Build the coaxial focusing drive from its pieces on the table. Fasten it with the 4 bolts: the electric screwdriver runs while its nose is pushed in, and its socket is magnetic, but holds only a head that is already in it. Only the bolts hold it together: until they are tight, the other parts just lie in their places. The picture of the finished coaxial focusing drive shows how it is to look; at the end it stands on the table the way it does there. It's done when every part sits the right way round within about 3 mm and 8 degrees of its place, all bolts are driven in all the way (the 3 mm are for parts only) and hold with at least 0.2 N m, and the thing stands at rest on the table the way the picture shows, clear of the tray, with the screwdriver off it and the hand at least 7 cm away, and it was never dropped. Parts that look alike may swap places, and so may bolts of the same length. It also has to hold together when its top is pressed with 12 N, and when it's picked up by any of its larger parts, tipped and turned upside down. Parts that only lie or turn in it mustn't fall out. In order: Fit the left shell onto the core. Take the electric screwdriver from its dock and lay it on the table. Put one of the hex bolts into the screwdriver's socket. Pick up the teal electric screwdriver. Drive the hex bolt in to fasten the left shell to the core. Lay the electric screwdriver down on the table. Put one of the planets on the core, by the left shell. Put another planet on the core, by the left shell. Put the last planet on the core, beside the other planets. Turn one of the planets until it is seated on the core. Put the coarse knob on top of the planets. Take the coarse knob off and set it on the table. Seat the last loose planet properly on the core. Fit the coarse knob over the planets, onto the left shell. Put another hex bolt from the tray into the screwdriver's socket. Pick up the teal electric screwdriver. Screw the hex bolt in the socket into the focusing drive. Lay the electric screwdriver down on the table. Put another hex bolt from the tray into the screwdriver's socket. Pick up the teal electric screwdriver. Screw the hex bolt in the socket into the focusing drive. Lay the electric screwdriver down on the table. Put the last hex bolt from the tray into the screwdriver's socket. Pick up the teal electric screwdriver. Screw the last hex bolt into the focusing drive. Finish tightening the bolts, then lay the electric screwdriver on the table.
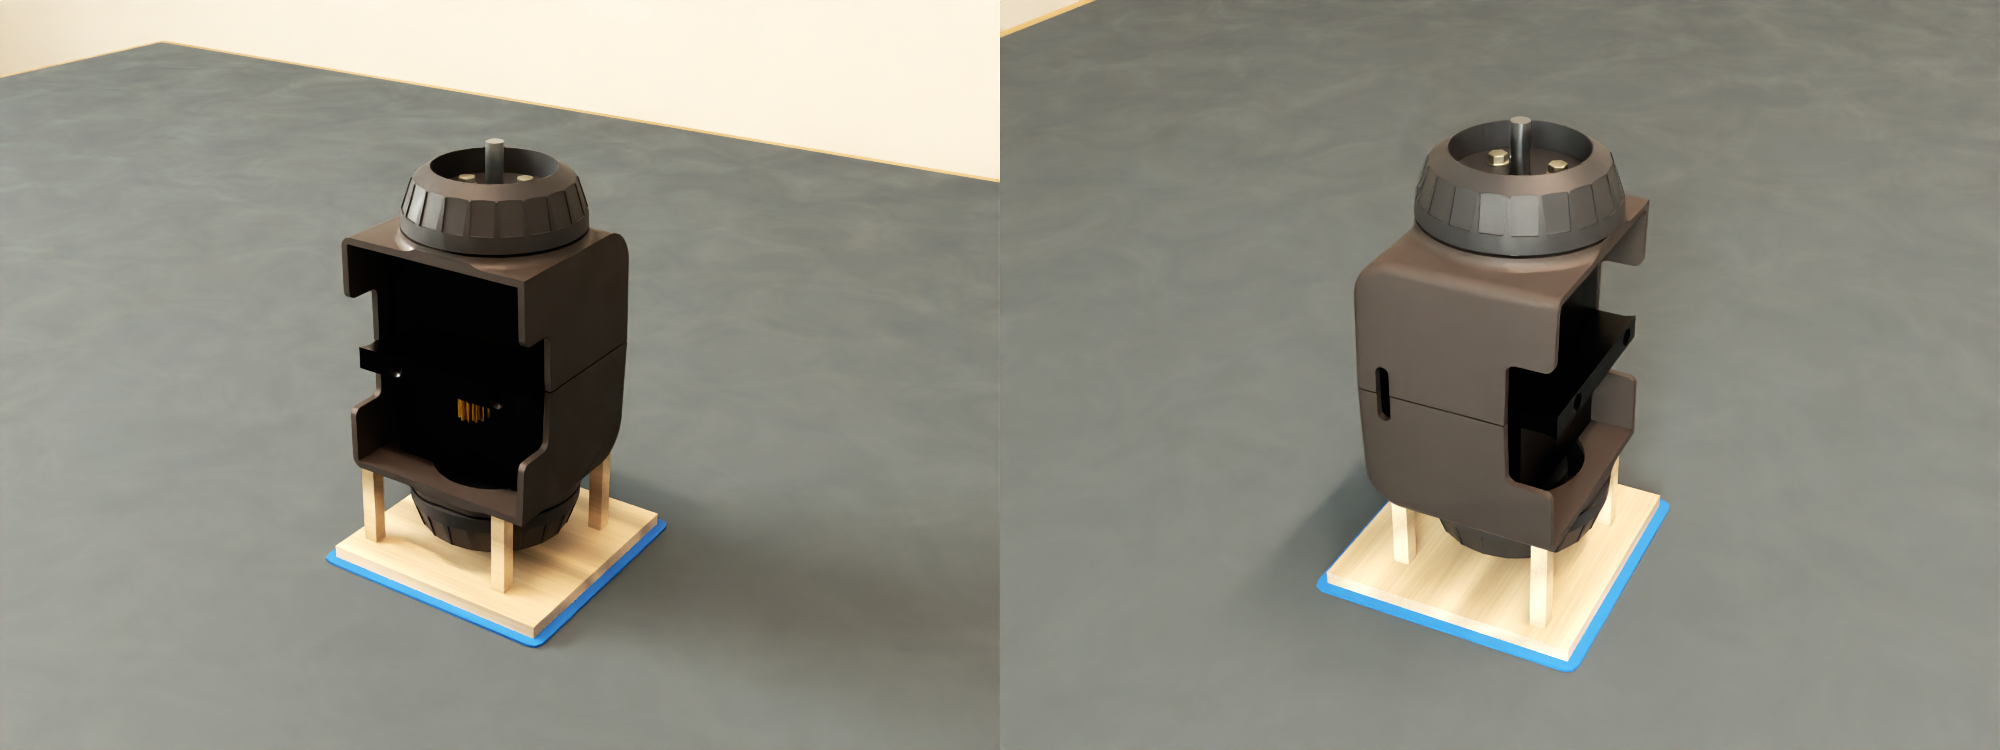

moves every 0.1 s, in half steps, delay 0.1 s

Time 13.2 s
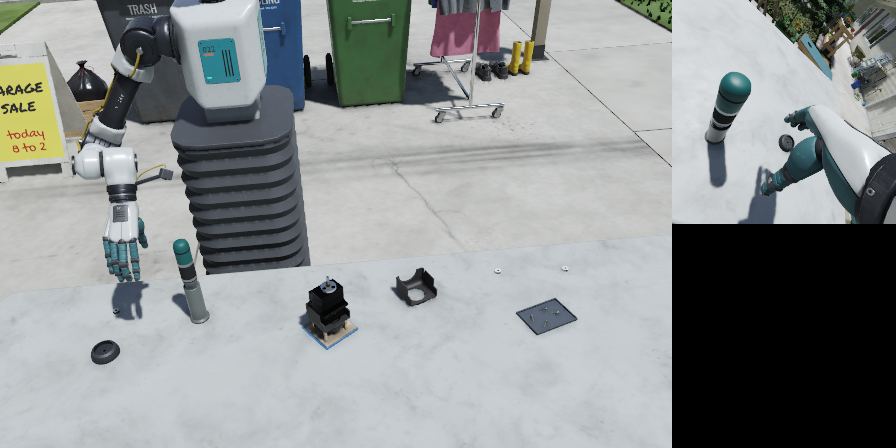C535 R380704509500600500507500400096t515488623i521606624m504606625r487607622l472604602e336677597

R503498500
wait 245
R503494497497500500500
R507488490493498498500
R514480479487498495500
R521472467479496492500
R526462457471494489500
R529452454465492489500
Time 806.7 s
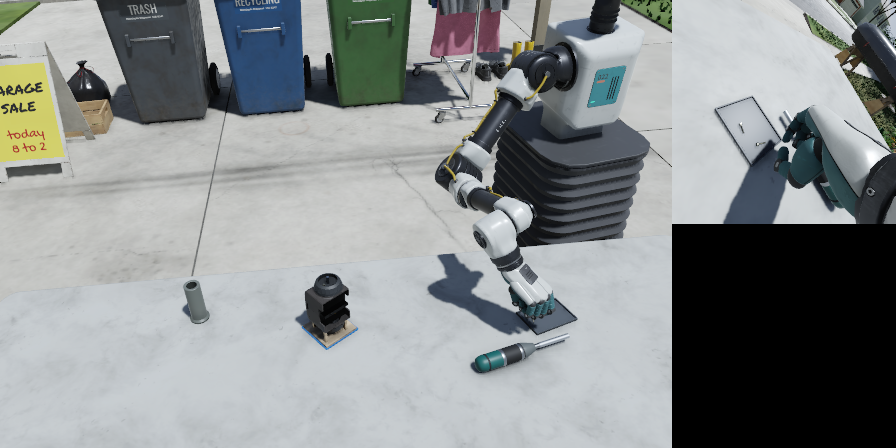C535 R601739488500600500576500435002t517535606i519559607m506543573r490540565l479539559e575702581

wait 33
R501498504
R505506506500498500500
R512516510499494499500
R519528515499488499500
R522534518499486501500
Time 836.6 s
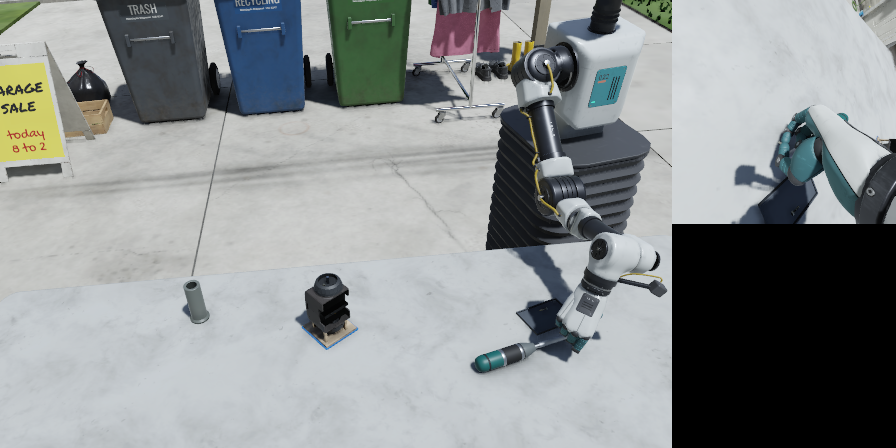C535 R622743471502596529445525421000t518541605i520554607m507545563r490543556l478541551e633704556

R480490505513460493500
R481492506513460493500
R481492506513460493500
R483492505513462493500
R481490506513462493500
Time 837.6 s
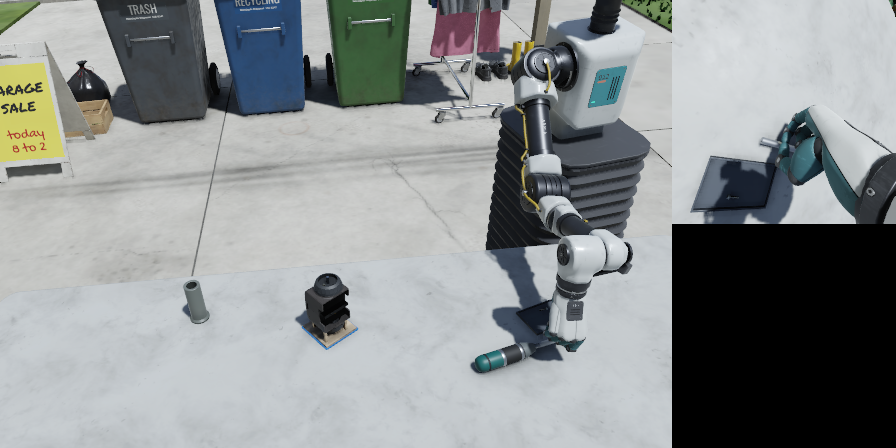C535 R612740473486588546506547412000t518541605i520554607m507545563r490543556l478541551e621698550

R491494505506480497500i502488491
R497494503503488497500
hold
R500496503
hold
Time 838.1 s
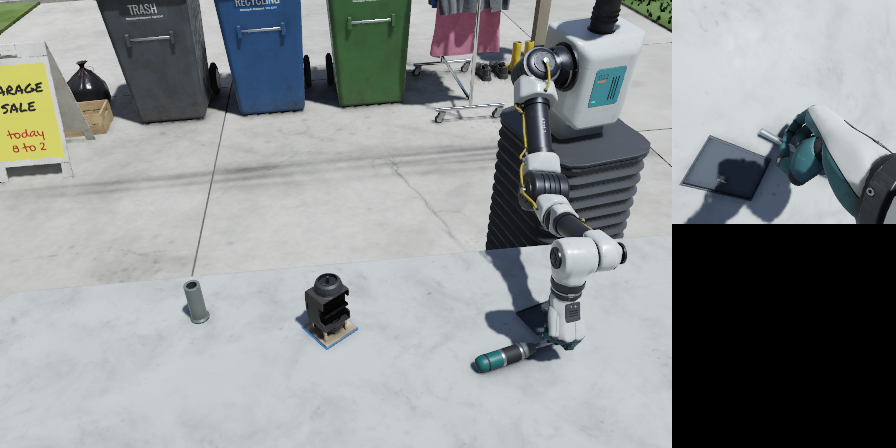C535 R610740473481586548521551417000t518541605i519554606m507545563r490543556l478541551e620695548

Rt502510494
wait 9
R507496505
R521498508
R539500516
R557504521t501510494
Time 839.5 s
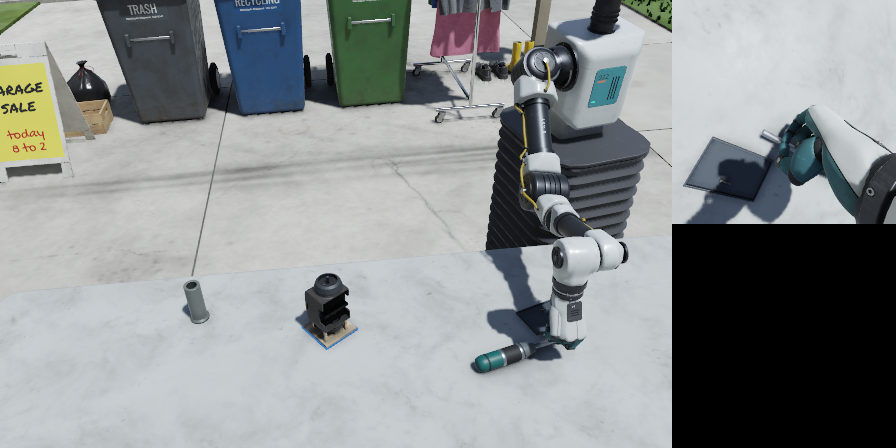C535 R612740474482586548521551417000t518541605i519554606m507545563r490543556l478541551e620696549

R563504524501502501500
R554508521
R538512514
R519522509
R503524503
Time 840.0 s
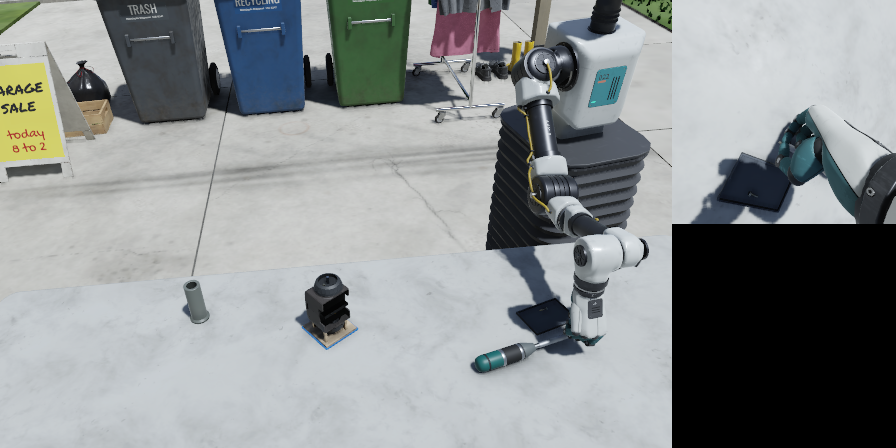C535 R623743478481586548520551417000t518541605i519554606m507545563r490543556l478541551e627701552

R494518500
R490506498
hold
hold
hold
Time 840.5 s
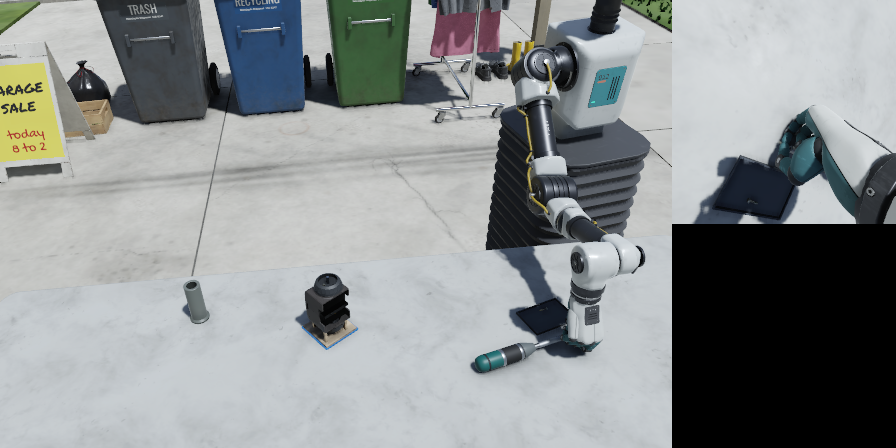C535 R622746478482586548520552417000t518541605i519554606m507545563r490543556l478541551e627701553

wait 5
R501496501497500500500
R499496501
R496496501
R494496500
R494496500
hold
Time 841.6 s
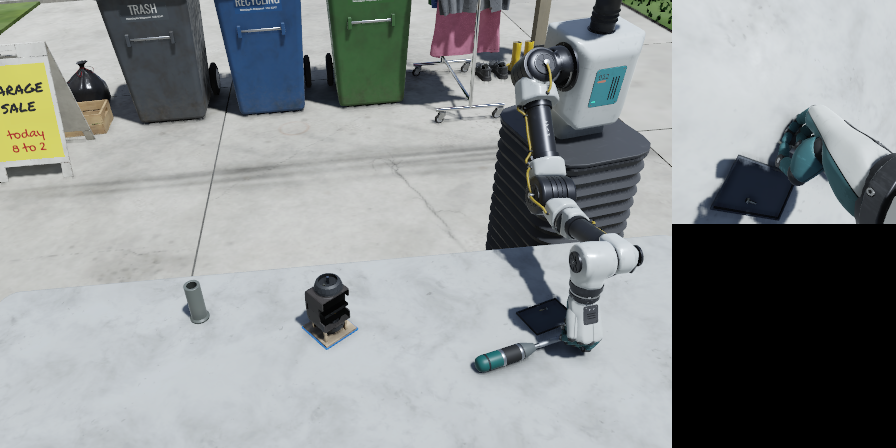C535 R621746477482586547520551416000t518541605i519554606m507545563r490543556l478541551e626702553

R497496500
R496498498
R494498500
R496500504
R497500506499500499500
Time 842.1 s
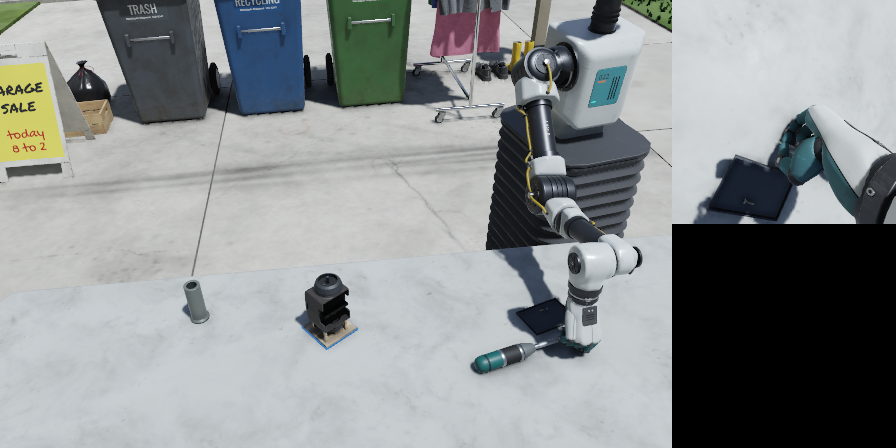C535 R621747477482586547520551416000t519541605i519554606m507545563r490543556l478541551e626701552

R499500501500500497500
R500498500503500492500
R499500501505500485500
R497498503506500480500i503488490
R497494503505500479500
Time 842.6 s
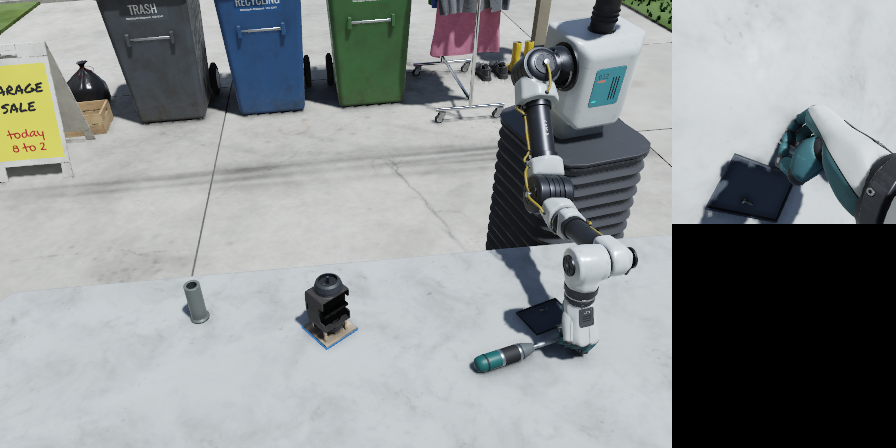C535 R620747477486586549523551417000t519541605i519554606m507545563r490543556l478541551e624700552

R497492500506500480500t500510495
R499492501506500483500
R497494500496500487500
R496496501485500489500
R496494501475500490500
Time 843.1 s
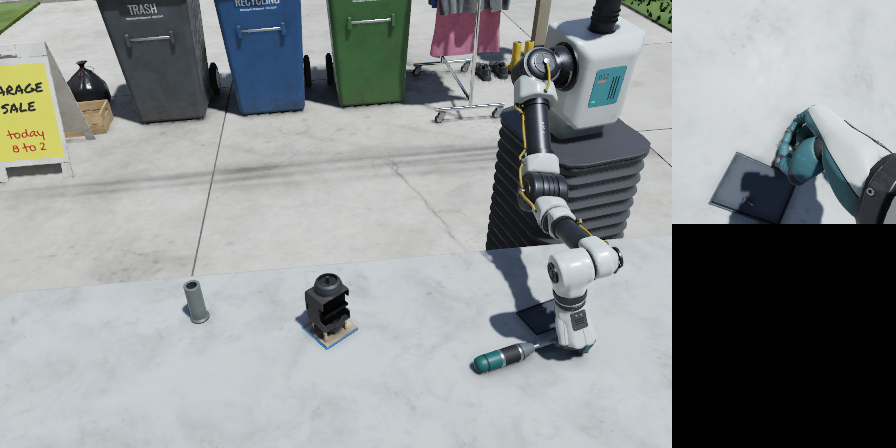C535 R620747477499585552531550419000t519541605i519554606m507545563r490543556l478541551e619698550

R496494501472500490500
R497494503472500490500
R497494503472502490500
R497496503472502490500
R499496501469500490500
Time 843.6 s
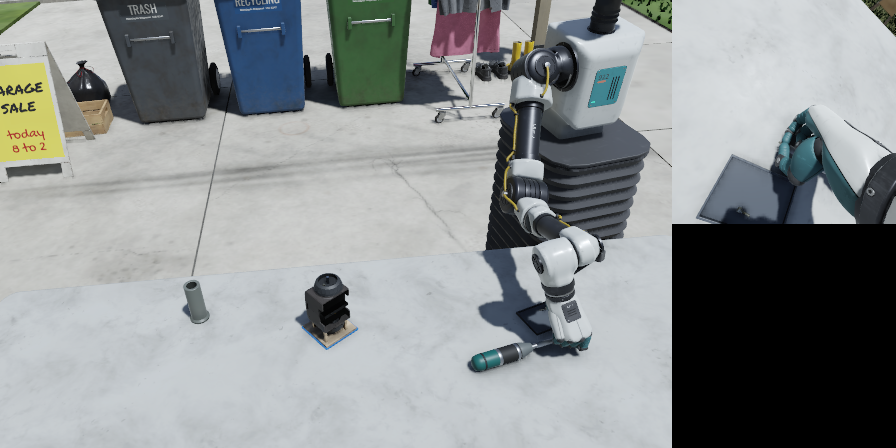C535 R620747476506594533534529411000t519541605i519554606m507545563r490543556l478541551e611707560

R499496501469500490500
R497496500471500489500
R499496499472500490500
R499496499472500490500
R500496500472500490500
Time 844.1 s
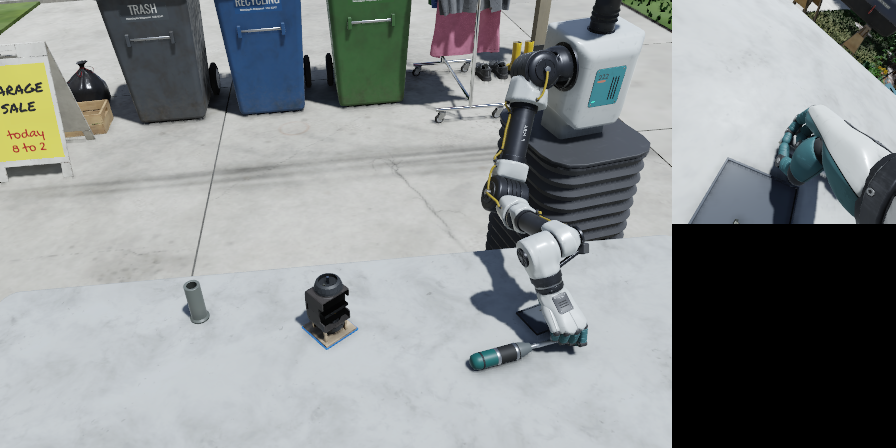C535 R619747475514599510535505406000t519541605i519554606m507545563r490543556l478541551e603712571

R498494504472500490500
R497494503469500490500
R497496503469500490500
R496498501472500490500
R497498503472500490500
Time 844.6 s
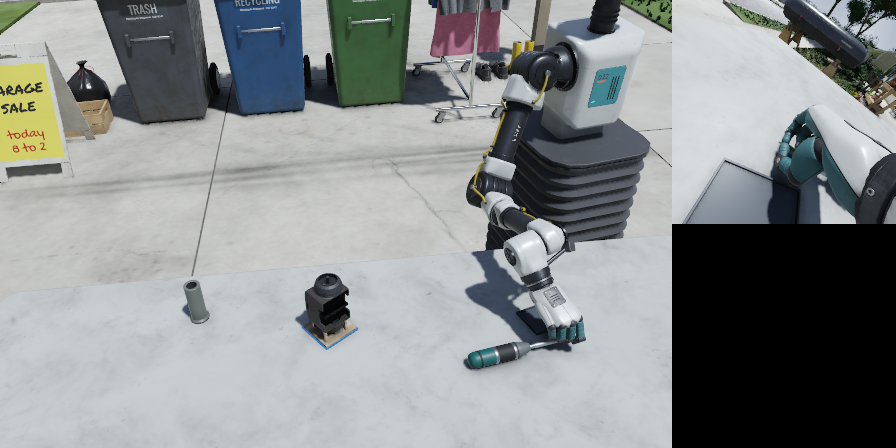C535 R619747474521597487534480408000t519541605i519554606m507545563r490543556l478541551e595715581

R497498500472500490500
R497498500471500489500i503487490
R499498499471500489500
R500498500472500490500
R500496500486500497500
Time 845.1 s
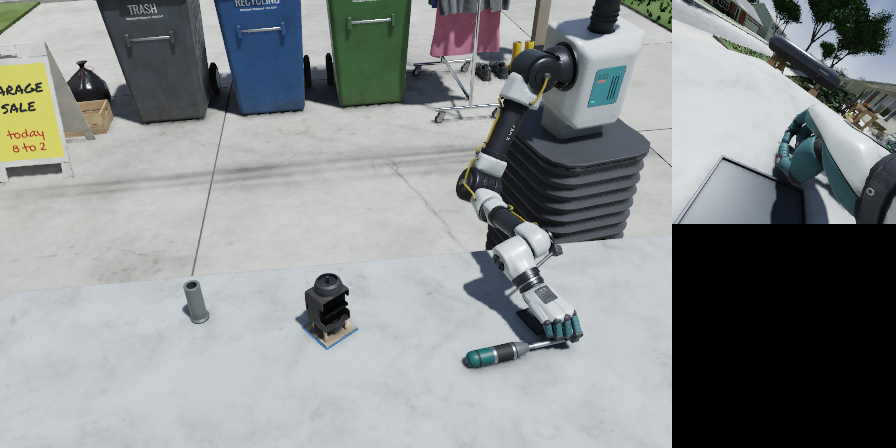C535 R619746473529589465532457416000t519541605i519554606m507545563r490543556l478541551e591716589

R499496501507500502500
R499494501524500508500
R497494500532500511500
R499496501533500513500
R496496501533500513500
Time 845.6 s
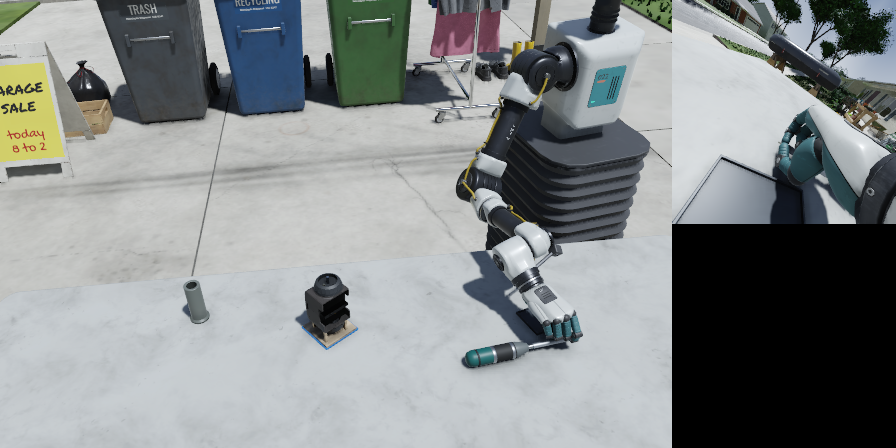C535 R618747473527591470533462413000t519541605i519554606m507545563r490543556l478541551e591716587

R497496503533500513500
R496498501533500513500
R497496500535500511500
R497496500535500511500
R499496501533500513500
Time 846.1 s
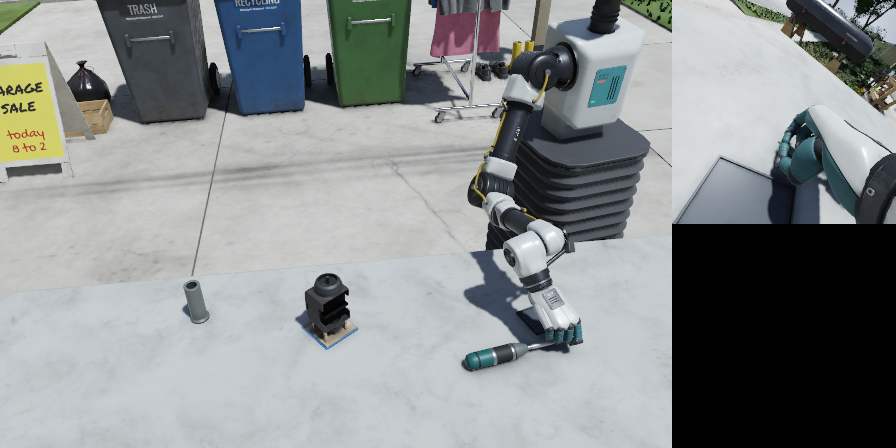C535 R617747474518598496535490407000t519541605i519554606m507545563r490543556l478541551e597714577

R497496503533500513500
R497496503532500511500t499510495
R496496501532500511500
R497496503533500513500
R497498503533500513500
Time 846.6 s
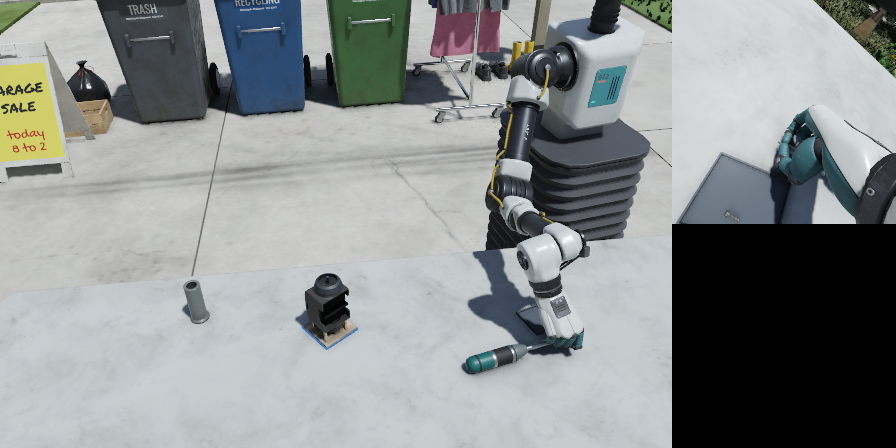C535 R616747475509597523534519408000t519541605i519554606m507545563r490543556l478541551e606708564

R499496501527500508500
hold
R500496503504500502500
hold
hold
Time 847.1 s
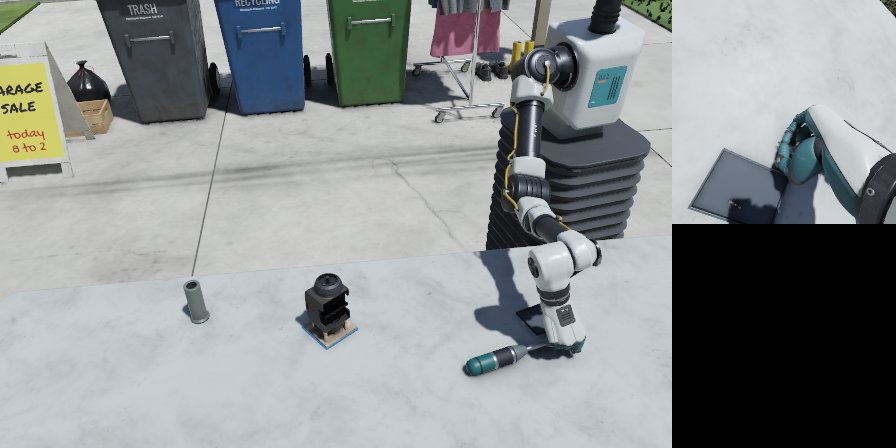C535 R616747475504592540533537413000t518541605i519554606m507545563r490543556l478541551e612702555

R501496501
hold
hold
hold
hold
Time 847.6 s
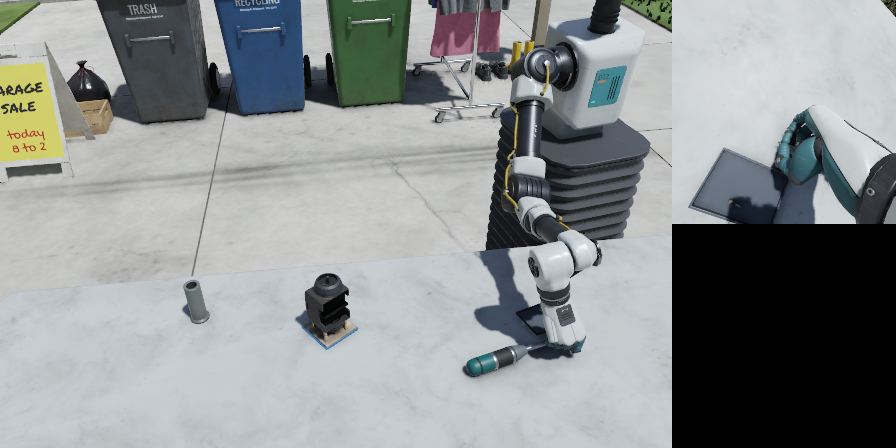C535 R616747475503592540533537413000t518541605i519554606m507545563r490543556l478541551e612702555

hold
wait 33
Rt500509495i503489491
Rt500504498i501494496
Rt500499500i500501500
Rt500497500i500503500
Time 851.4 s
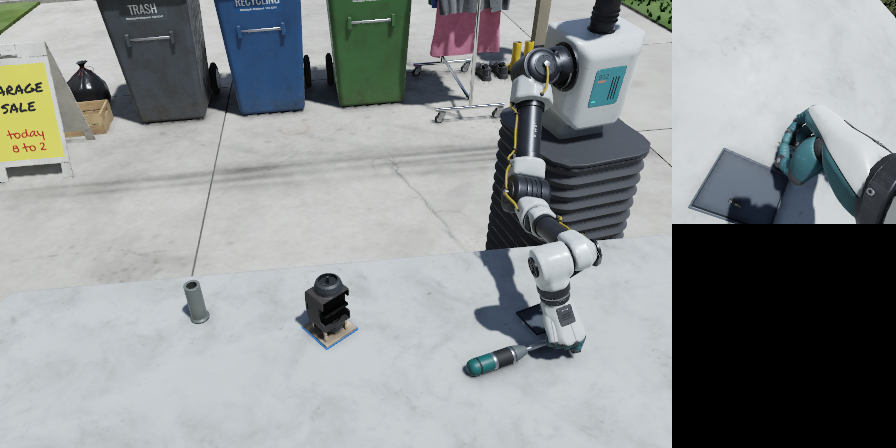C535 R616747475504592540533537413000t518541605i519554606m507545563r490543556l478541551e612702555

Rt500496500i500504500
Rt500496500m500500501r500499501l500500501
Rt500497501i500503501m500499506r500498503l500499503
Ri499502501m500498507r500499503l501497504
Rt499498501m500499507r500499506l501498505
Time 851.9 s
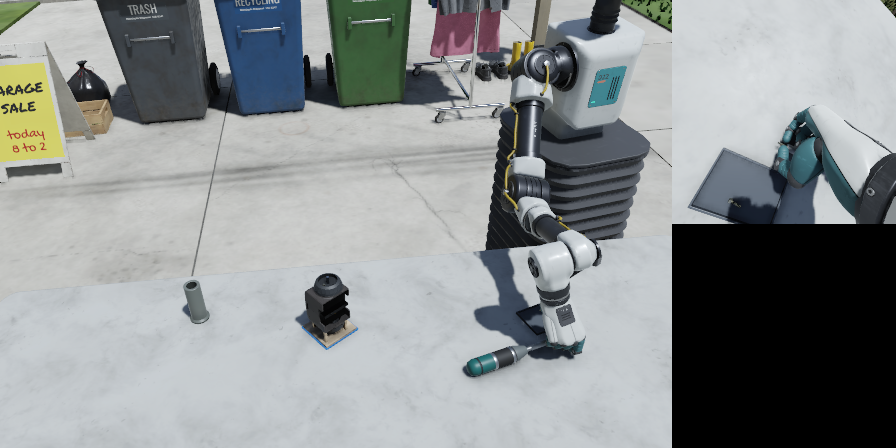C535 R616747475504592540533537413000t518536606i519558607m507544565r490542557l478541552e612702555

Rm500500506
Rm499501504l500499503
R503490503r500500502l500500502
R505480506t500499500i500501501m500500501r500500502l500500502
R504468504m500500501r500500502
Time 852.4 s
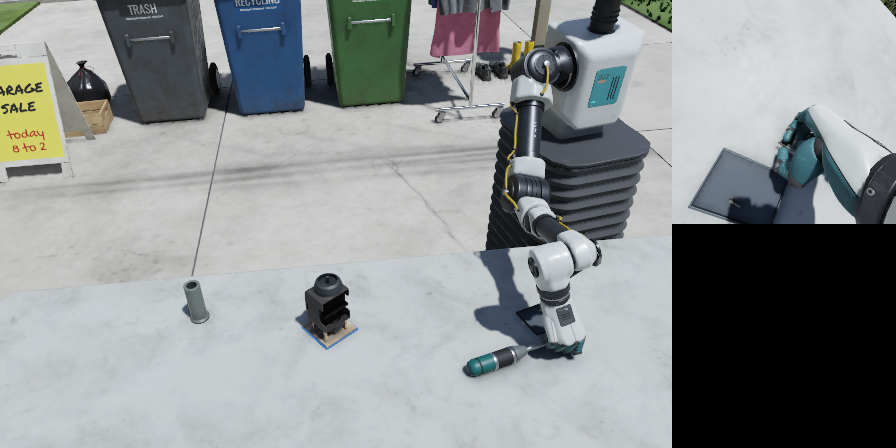C535 R616746475504592540533537413002t517534607i518559607m506543573r490541563l479538558e612702555

R499462501499500501500i500501500
R483464496493500501500r500499501l500500501
R466470490489500502500
R441472483482500501500
R422468477476500500500
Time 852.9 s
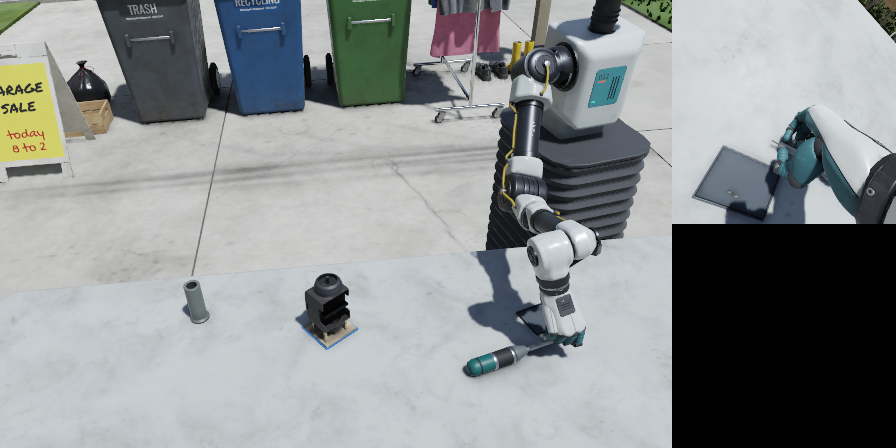C535 R613740475503593536532534412004t517533606i518561608m506543574r490540566l479539560e609702556

R405466473470500503500
R399464470469500504500
R402466468467500503500
R406468469470500503500
R423474476474500502500
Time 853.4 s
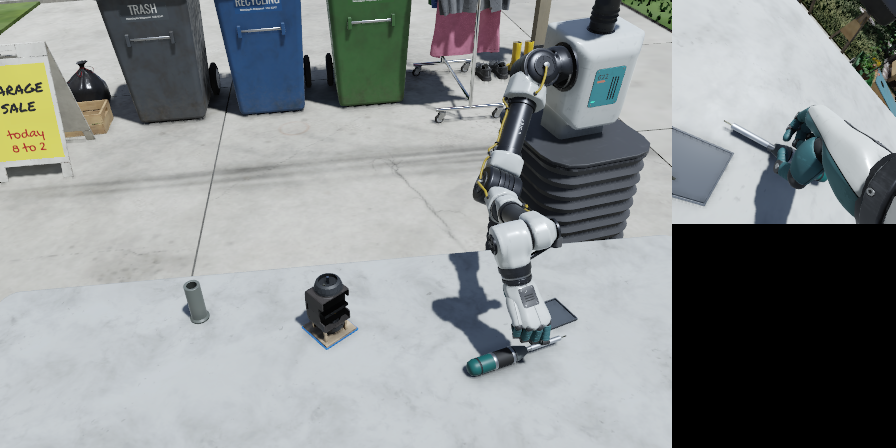C535 R592733467501599514532513406004t517533606i518561608m506543574r490540566l479539560e593698559

R441478483480500502500
R466492493487500501500
R485504498
R496510501
hold
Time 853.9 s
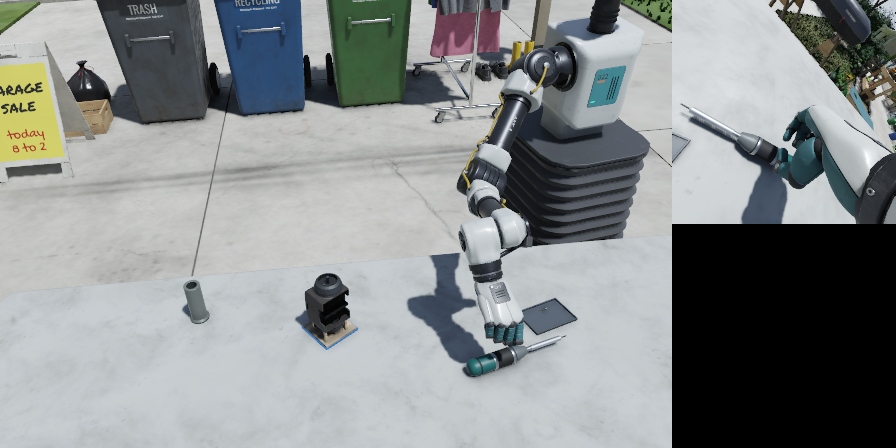C535 R579730462500600500532500405004t517533606i518561608m506543574r490540566l479539560e586695561

hold
hold
hold
hold
hold
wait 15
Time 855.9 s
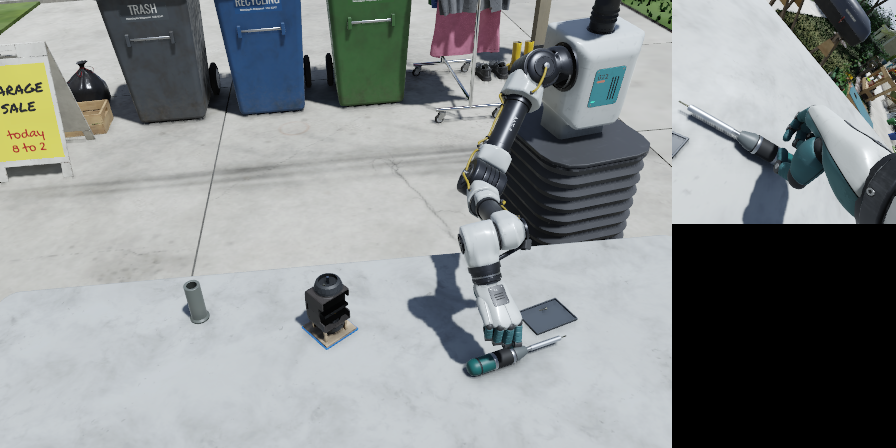C535 R578731462500600500532500405004t517533606i518561608m506543574r490540566l479539560e586695561

Rt500497503i499502503m500500503r500500501
Rt501486513i498516515m499504520r500499512l501499504
Rt500473517i498532517m498525542r499507536l501500524
Rt499463513i502538510m498549545r497541553l497522545
Rt500471505i503527501m499557528r498559542l492557539
Rt498483499i504512499m500533510r499553517l492560518
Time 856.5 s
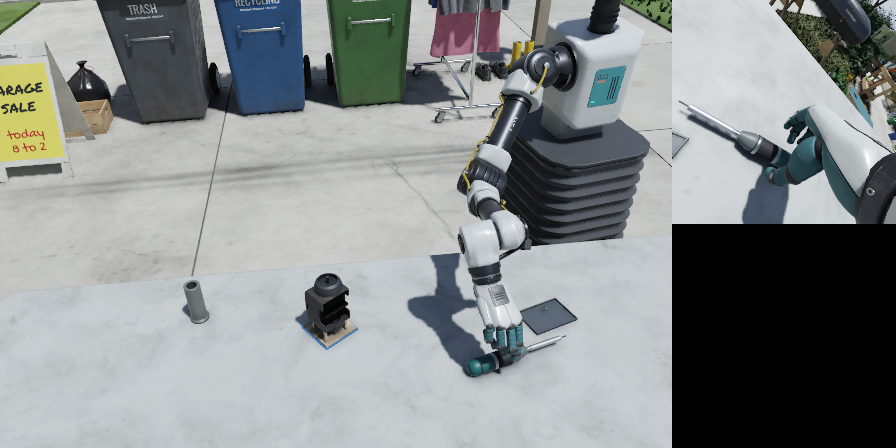C535 R578731462500600500532500405058t517506624i517593626m504566617r489549605l479540587e586695561

Rt498493498i503504499m500518500r499530500l496538499
Ri502501500r500514498l500515495
Rl500507496
Rl500505497
hold
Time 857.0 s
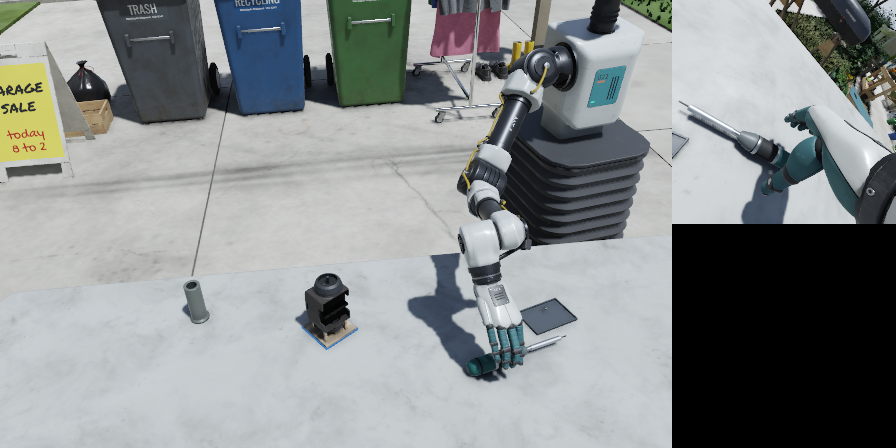C535 R578731462500600500532500405096t515488623i521606624m504606625r488607622l472601604e586695561

R503498503t500511501i500494501m500493500r500493500l500493503
R501510501t500516501i500488501m500488500r500488500l500489505
R501522501499498499500t500515501i500486501m500488500r500489500l500488504
R501534499499496499500t500512500i500488500m500488500r500489500
R501536499t500506500i500489500m500488500r500489500l500496500
R503536500t500505500i500496500m500495500r500491500l500500499
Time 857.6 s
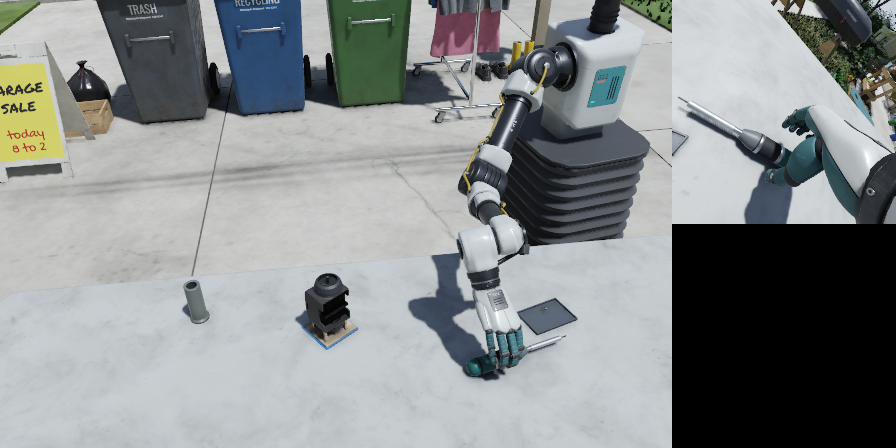C535 R578735461500600500533500406071t515506625i521590626m504592625r488593622l473586610e587696561

R503528503499498501500t500501500i500501500l499502499
R503522503t500507500i500498500m500499500l499503498
R503516503t500512499i500494500m500497500l499504498
R503510503t501519498i500490500m500495500l499504498
Rt500495500i500500499m500499500l499503498
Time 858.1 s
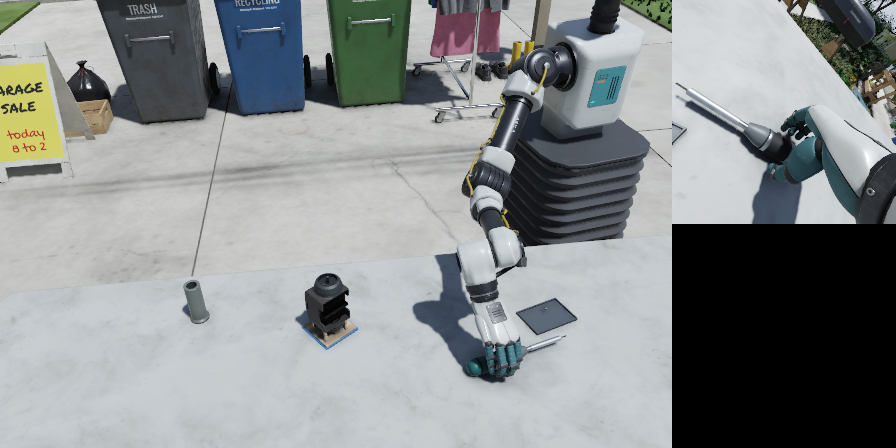C535 R578743461500600499535499406054t515515624i521583626m504585625r488584622l473582611e589697561

Ri500503500l499504498
Rt499494501i500499500m500498500r500494500l499501498
Rt500507500i500494500l499498498
Rt501520497i500489499m500495499r500492500l499494498
Rt502528494i500485498m500494499
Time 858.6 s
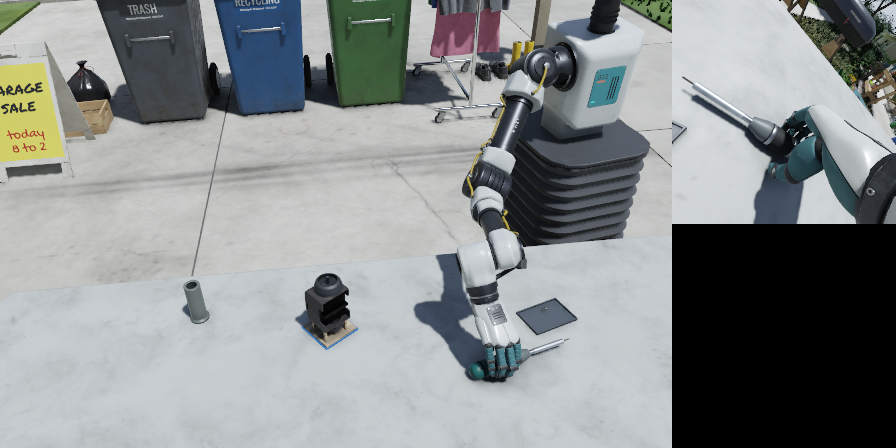C535 R579744461500600499535499406050t515516625i521580625m504581625r488580622l473582610e589697561

Rm500494499r500495500l500496500
R501494501t502524492i499484497m500493499
Rt502524491i499482496r500494499
Rt502526490i499479495m500492498r500494498l500496500
Rt502527490
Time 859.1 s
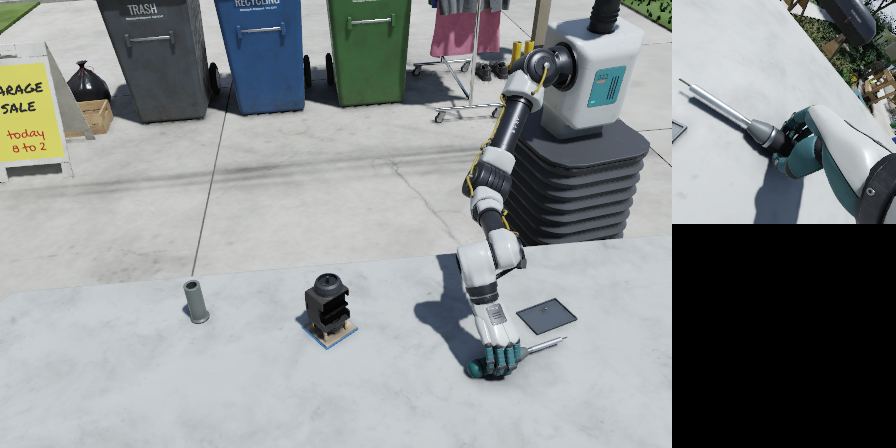C535 R579744461500600500535500406031t516529623i521574625m504575625r488575622l472576609e589697561

Rr500495499
Rt503528489m500494499
hold
hold
hold
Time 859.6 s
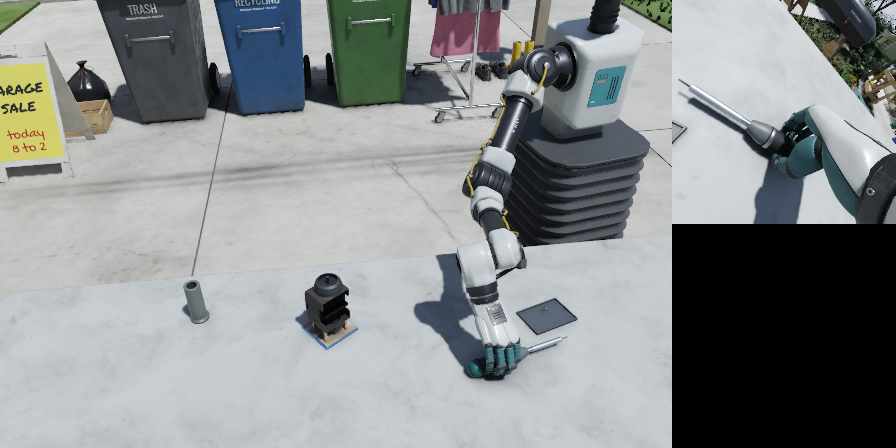C535 R579744461500600499535500406030t516529623i521573625m504574625r487574622l472572609e589697561

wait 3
Rt502529489
hold
hold
R501488501
R500472503
R496454504500502503500
R487436509500504508500
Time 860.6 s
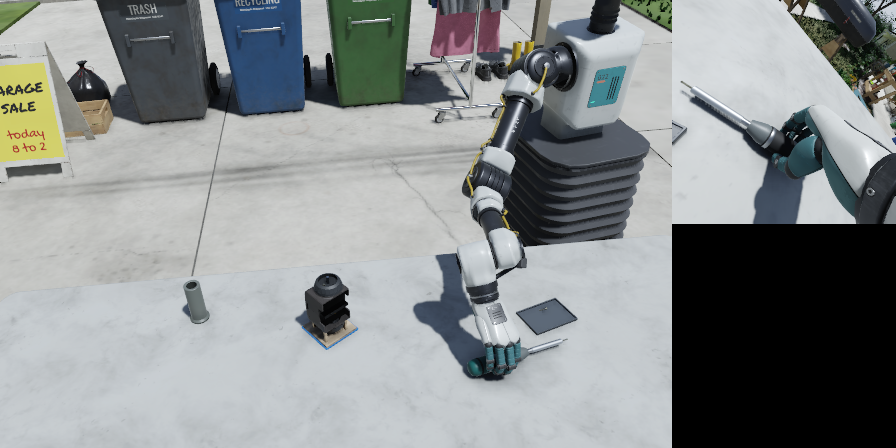C535 R579743461500600500535500406030t516529624i521574625m504574625r487574622l472572609e589697561

R475432515499506517500
R461434520500510524500
R448436523502512531500
R439434526501514537500
R438432527500514538500
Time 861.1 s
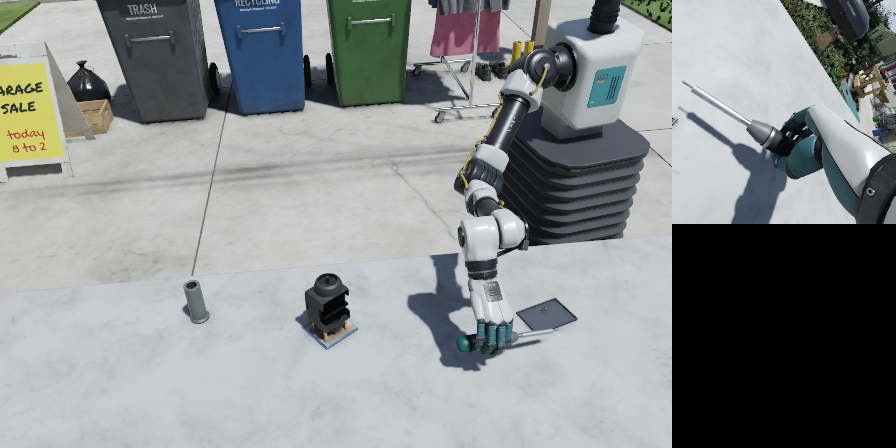C535 R571729464485599500529505404030t516529624i521574625m504574625r487574622l472572609e584696564

R437430529500514538500
R437430529500514538500
R437432529503514538500
R437434529503514538500t501528489
R437434529501514540500
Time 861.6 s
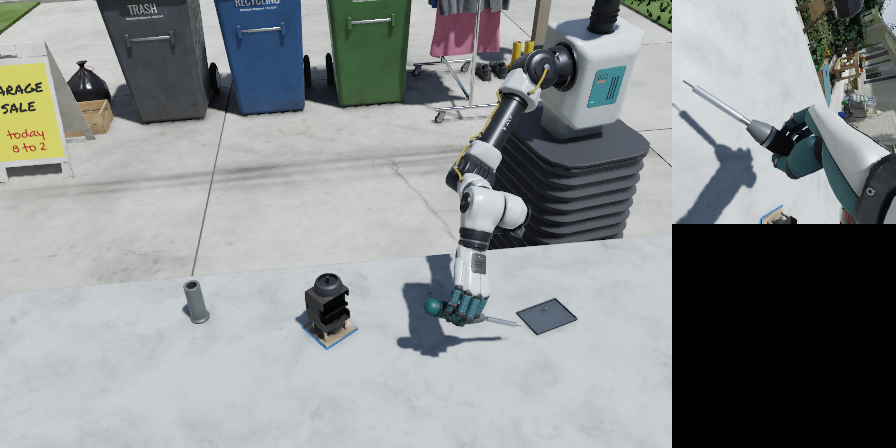C535 R554714470455589504515512402030t516529624i521574625m504574625r487574622l472572609e579694566

R435434527501514540500
R435434527501514540500
R437434526500514538500
R437434526501514540500
R435434524501514540500
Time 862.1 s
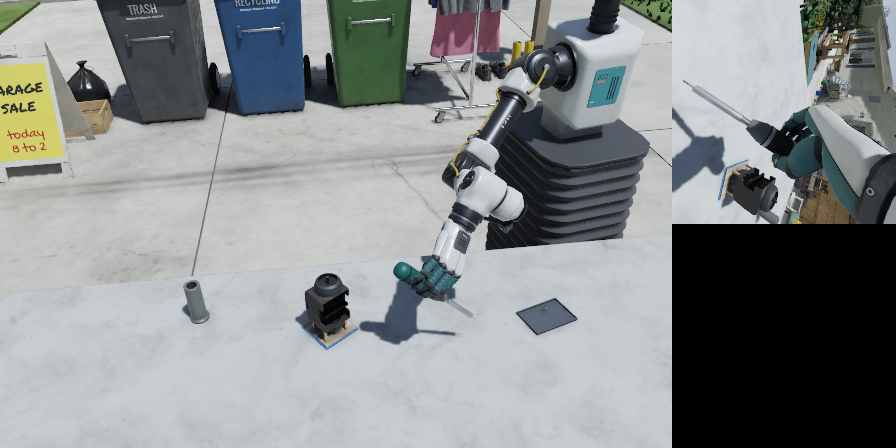C535 R537699476431571512499515401030t516529624i521574625m504574625r487574622l472572609e577692566

R437436526501514540500t500528489
R437436526501514540500
R435436527501514540500
R432436527500514538500
R432436527500514538500
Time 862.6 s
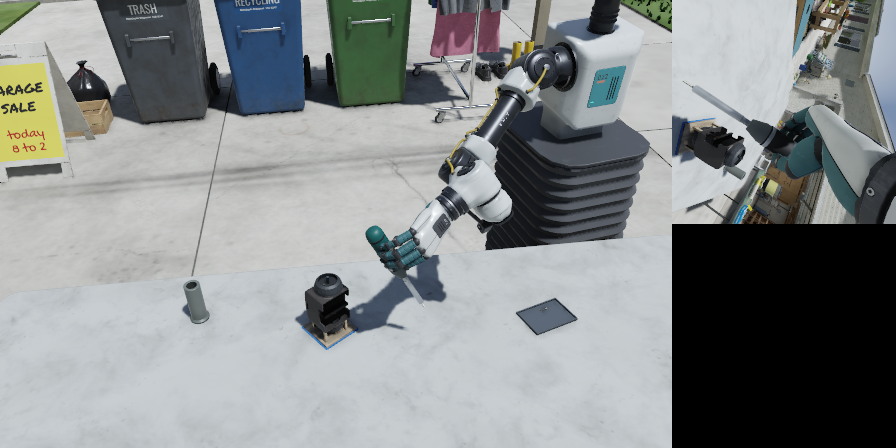C535 R520684482414545522482513402030t516529624i521574625m504574625r487574622l472572609e575689566

R432436527501514540500
R435436527501514540500
R435438527500512538500
R439442526500512535500
R448452523502510531500
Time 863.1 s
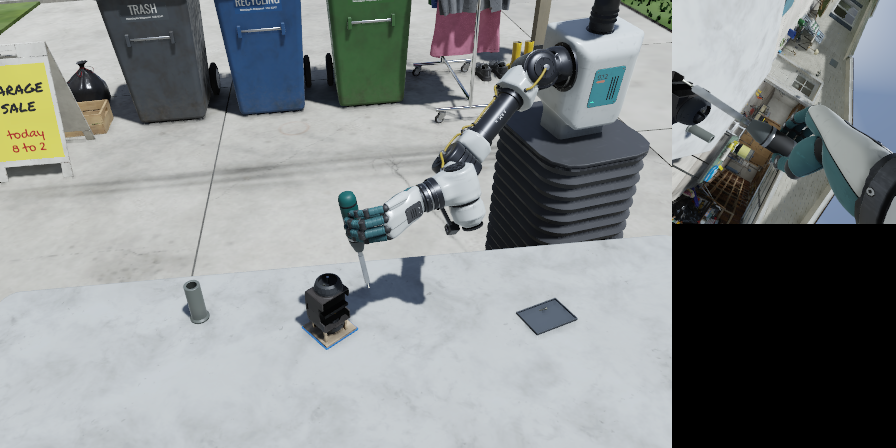C535 R504669488407517532468506405030t516529624i521574625m504574625r487574622l472572609e570686568

R462468518500508524500
R477486510501504516500
R490504507t499528489
R497512506500502503500
hold
